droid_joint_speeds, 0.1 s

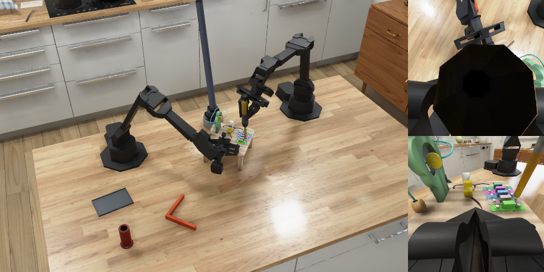R joints 41 31 93 68 82 55, 267 -44 108, -67 63 -39, 68 73 2, 0. L joints 61 12 75 5 67 -11, 294 18 240, 14 -42 -90, -94 -33 1, 28. Camera 1589 -671 1310, -73 28 -63, 37 93 -1

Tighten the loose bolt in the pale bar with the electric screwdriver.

[0.00, 0.00, 0.00, 0.00, 0.00, 0.00, 1.00, 0.00, 0.00, 0.00, 0.00, 0.00, 0.00, 0.66]
